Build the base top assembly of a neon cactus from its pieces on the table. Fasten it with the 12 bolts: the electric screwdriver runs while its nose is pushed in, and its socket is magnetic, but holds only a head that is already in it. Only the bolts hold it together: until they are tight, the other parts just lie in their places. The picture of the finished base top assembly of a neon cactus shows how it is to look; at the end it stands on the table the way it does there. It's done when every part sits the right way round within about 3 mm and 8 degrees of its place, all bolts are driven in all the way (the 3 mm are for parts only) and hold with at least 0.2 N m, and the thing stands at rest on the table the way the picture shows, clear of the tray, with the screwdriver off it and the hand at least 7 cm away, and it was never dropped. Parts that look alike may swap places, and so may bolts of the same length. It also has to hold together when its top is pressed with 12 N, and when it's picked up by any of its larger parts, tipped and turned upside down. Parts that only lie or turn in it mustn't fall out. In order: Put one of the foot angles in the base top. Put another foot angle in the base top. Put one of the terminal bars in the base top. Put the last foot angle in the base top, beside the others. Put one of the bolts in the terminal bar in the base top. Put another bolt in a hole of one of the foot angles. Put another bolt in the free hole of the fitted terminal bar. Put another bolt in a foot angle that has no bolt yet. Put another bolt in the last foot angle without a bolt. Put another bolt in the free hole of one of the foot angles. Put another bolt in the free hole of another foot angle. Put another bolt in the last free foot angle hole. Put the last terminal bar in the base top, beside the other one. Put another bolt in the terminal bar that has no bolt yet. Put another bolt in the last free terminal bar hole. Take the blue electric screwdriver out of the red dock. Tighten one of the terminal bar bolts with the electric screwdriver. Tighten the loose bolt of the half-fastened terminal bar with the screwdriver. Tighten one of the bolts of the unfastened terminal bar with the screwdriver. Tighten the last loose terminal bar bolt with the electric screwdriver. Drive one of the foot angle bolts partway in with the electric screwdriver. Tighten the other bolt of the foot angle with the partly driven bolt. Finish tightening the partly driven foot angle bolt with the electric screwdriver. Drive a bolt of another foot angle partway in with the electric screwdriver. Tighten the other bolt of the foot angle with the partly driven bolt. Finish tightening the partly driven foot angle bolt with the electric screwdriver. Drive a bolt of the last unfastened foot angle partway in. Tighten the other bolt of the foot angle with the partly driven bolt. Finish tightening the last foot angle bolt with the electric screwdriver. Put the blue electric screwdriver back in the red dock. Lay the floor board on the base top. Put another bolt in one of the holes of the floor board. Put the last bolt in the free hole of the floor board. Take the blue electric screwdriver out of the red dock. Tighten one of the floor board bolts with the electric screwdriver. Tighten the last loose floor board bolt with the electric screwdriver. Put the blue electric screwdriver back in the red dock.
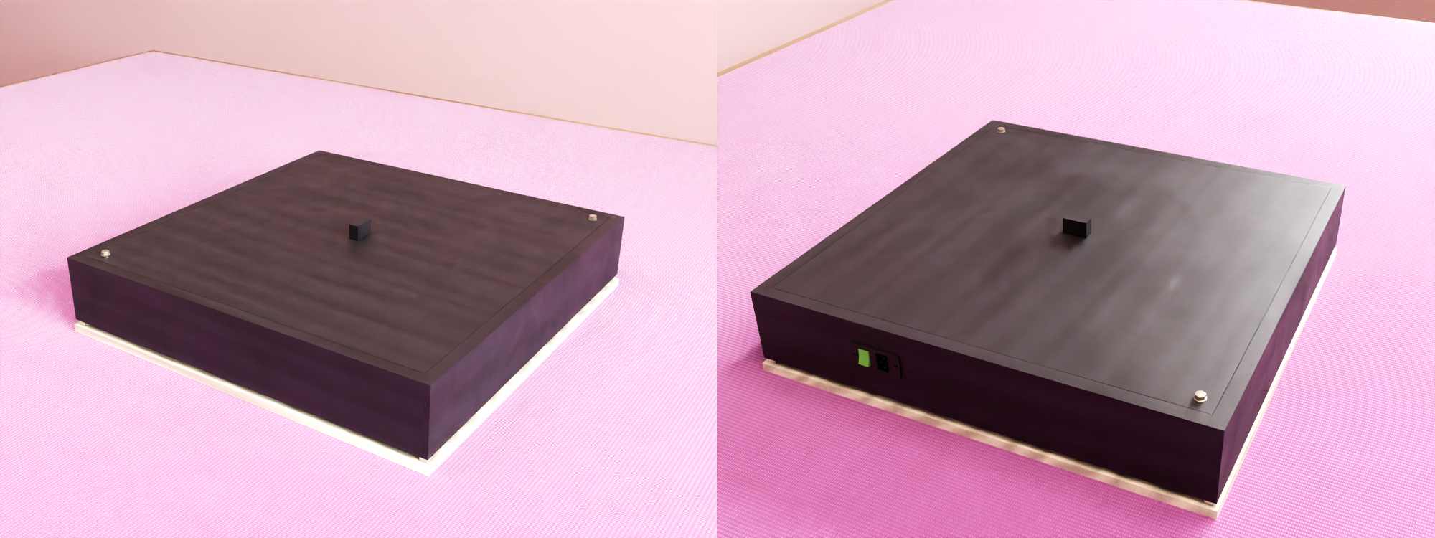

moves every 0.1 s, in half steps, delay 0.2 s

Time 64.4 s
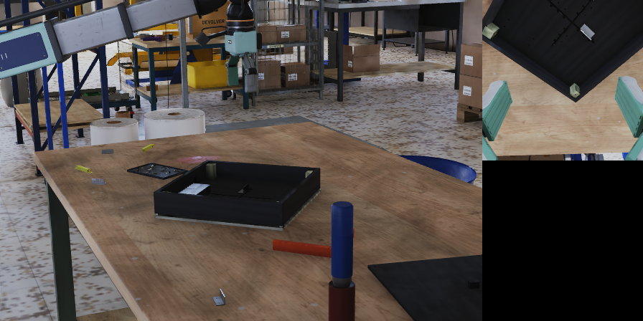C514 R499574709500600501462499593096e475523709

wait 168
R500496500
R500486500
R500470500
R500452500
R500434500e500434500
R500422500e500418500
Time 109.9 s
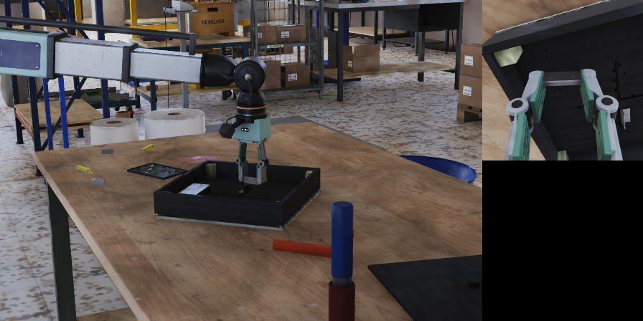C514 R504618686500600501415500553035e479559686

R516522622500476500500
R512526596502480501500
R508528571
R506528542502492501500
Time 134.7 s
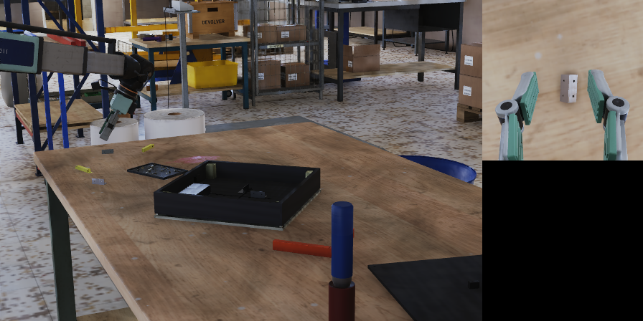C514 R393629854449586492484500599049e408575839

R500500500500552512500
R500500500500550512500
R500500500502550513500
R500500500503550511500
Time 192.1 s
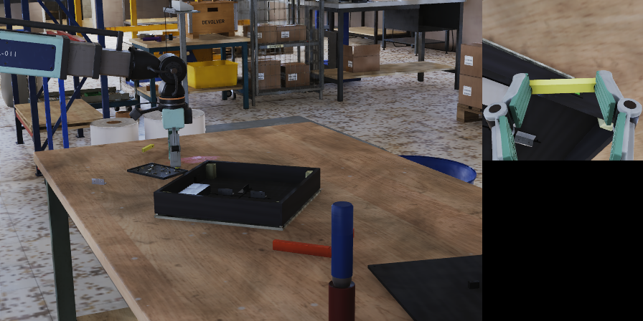C514 R458622737500600501488499599063e432561733

R611500402498528499500
R612502400500528500500
R611504397500528500500
R608506398500526500500
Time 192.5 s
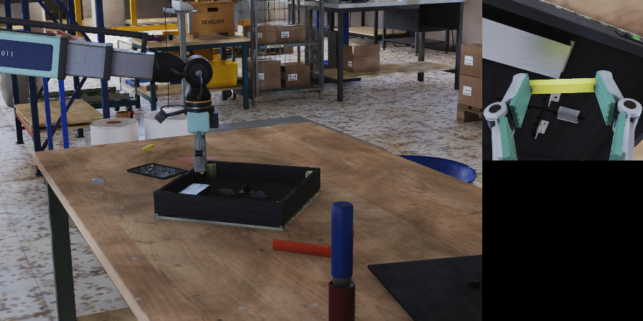C514 R475622722500600500502500600063e448561721

R607506400498526499500
R608508403498526499500
R610510404498526499500
R609516405498526499500
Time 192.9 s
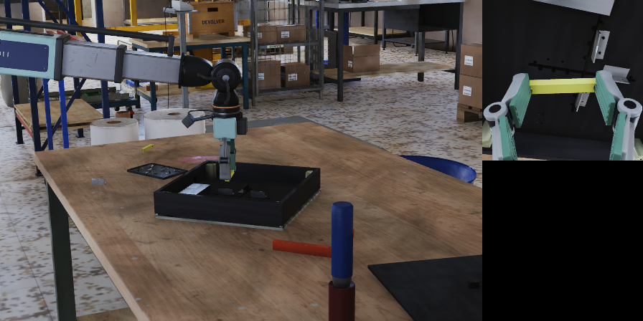C514 R491622707500600500516500599063e465562708

R599520414499524497500
R588524426499522497500
R565526442500516500500
R546526459500510500500
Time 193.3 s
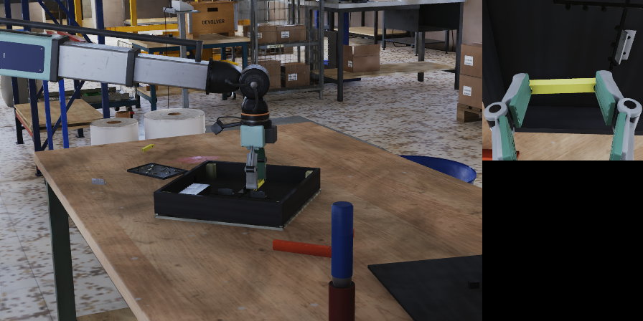C514 R506624695500600500528500596063e481564696

R527524476500506500500
R514522487
R505516496
R501512498
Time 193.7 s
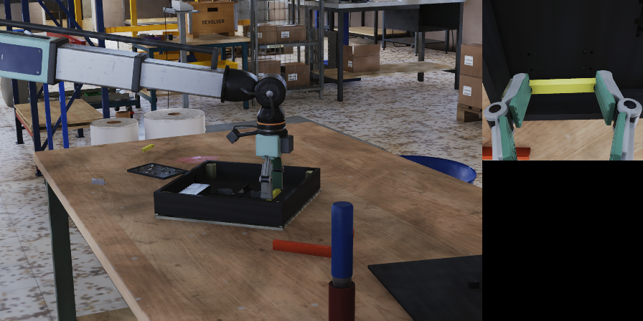C514 R515629687500600500535500594063e490568689

hold
hold
hold
hold
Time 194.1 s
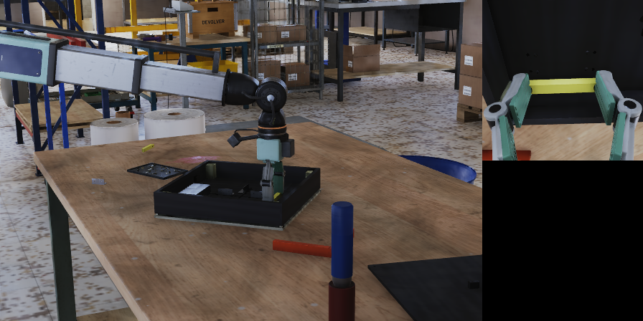C514 R515630686501600500535500594063e491569689

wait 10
R500506500
R500516500
R498526499
R498530499
R498526499
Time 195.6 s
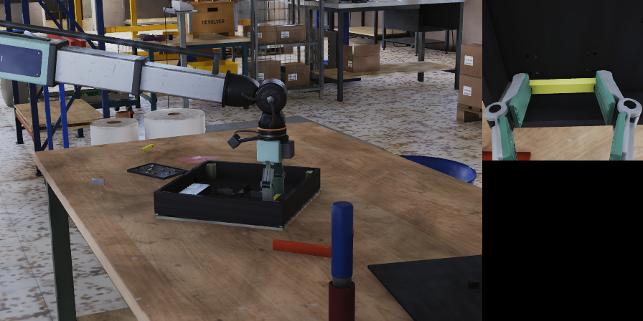C514 R515632686500600500535500594063e491570689

R500518500
R500512500
R500508500
R500506500
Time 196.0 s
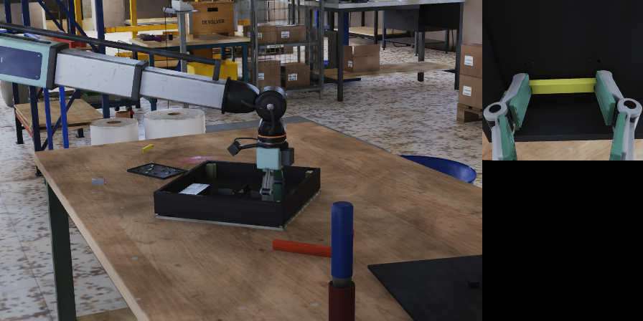C514 R515635686501600500535500594063e491574689

R500506500
hold
R500506500
hold
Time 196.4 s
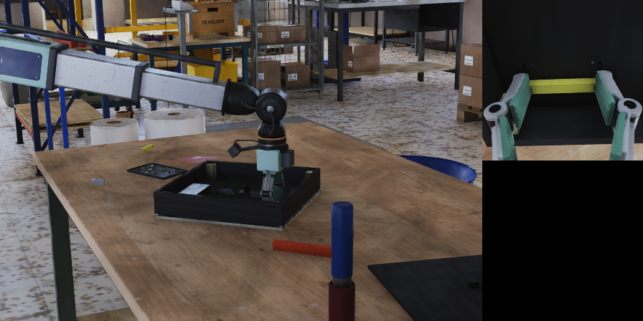C514 R515636686501600500535500594063e491575689

R500506500
R500508500
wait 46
R500504500
R500502500499500502514
R500500500499500502507
hold
hold
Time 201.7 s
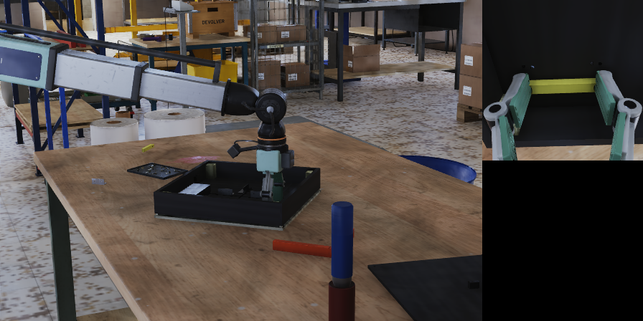C514 R515637686501600500535500594063e491575689

hold
R500498500
R500496500
R500490500
R500486500
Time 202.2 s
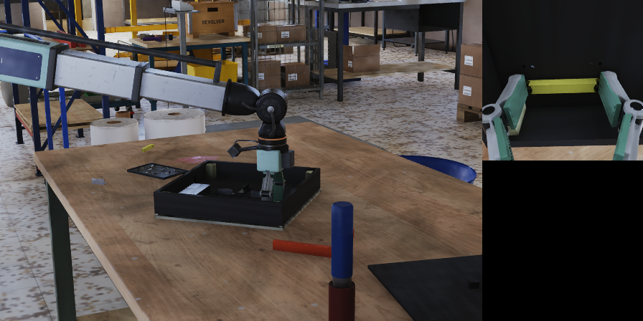C514 R515637686500600500535500594070e491575689

R500478500
R500468500
R500452500
R498436499
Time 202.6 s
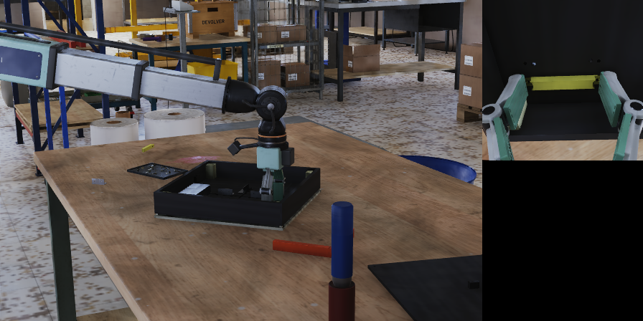C514 R515635686500600500535500594070e491573689

R497434501
R497442501
R497462501
hold
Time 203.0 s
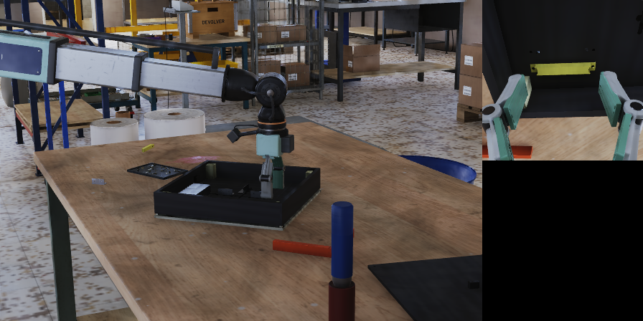C514 R515626686500600500535500594070e490566689

R500492500
hold
hold
hold
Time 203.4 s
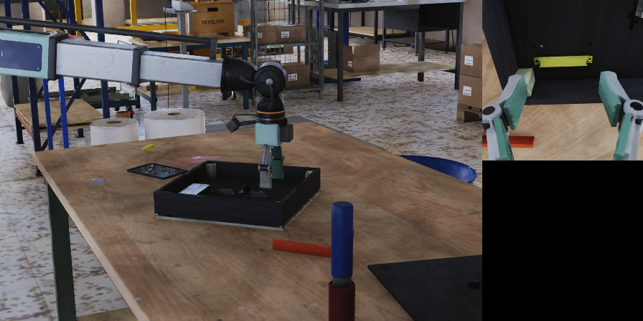C514 R514622686500600500535500594070e490562689

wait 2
B500502500
B500509500
B500520500
B500531500
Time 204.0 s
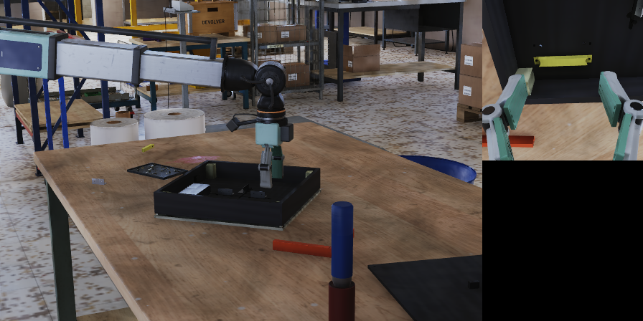C514 R514622687500600500535500594070e490562689

B500541500
B500549500
B500557501
B500563501
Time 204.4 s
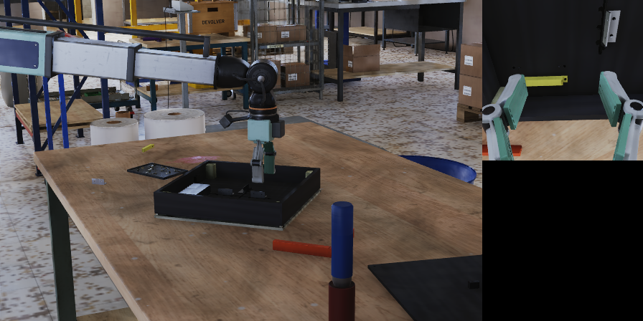C514 R509622699500600500535500594070e486562700

B500567500
B500570500
B500571500
B501570501
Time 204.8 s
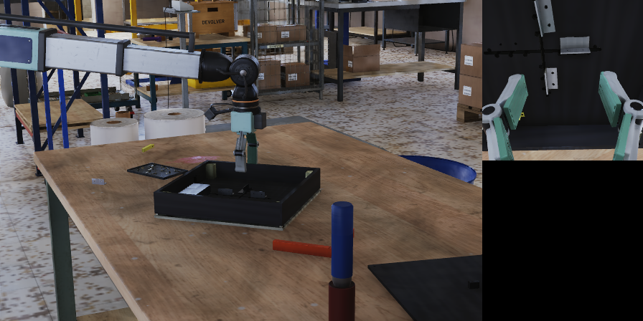C514 R499622724500600500535500594070e476562723

B501568500
B500564500
B500559500
B500552501
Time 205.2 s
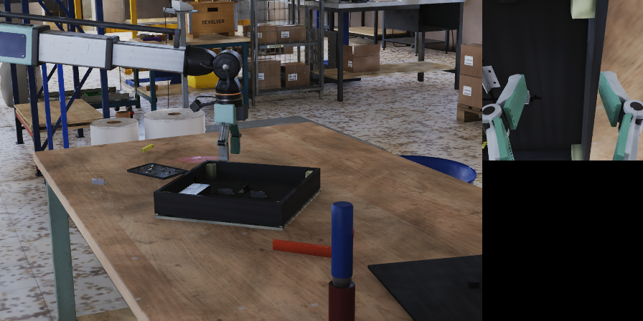C514 R489622751500600500535500594070e466562751

B500543501
B500534500
B500524500
B500514500
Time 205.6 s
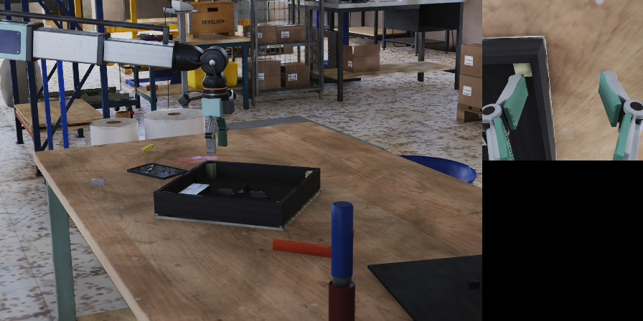C514 R481621771500600500535500594070e457562772

hold
hold
hold
hold
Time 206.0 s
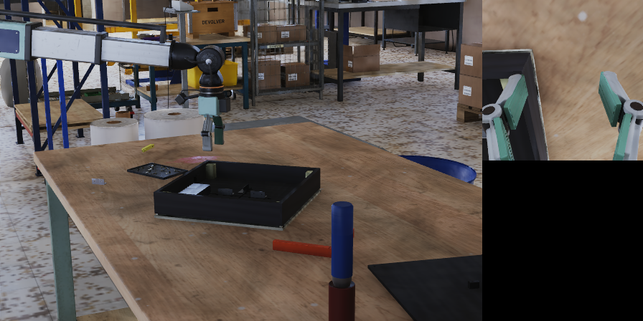C514 R479621775500600500535500594070e454562778

hold
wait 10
R500496500
R500490500
R497484501500502500503
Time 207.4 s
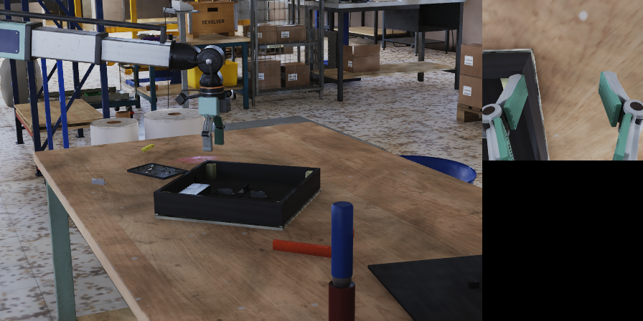C514 R479621775500600500535500594070e455562778

R490478501500506500503
R478478499502512501496
R462480494501520503500
R445484492502530504496
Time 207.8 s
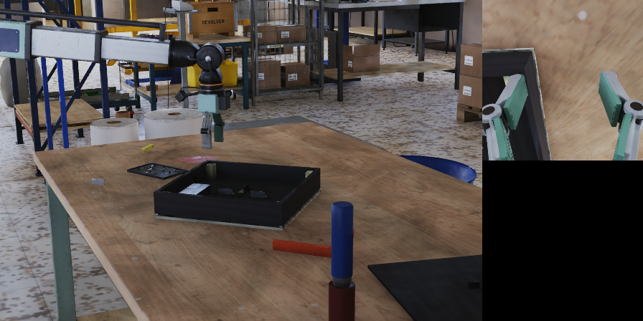C514 R479620775500600500536500593070e454560778

R430488490502538504500
R418492490502546504496
R409496490504550505500
R406498491503550506495
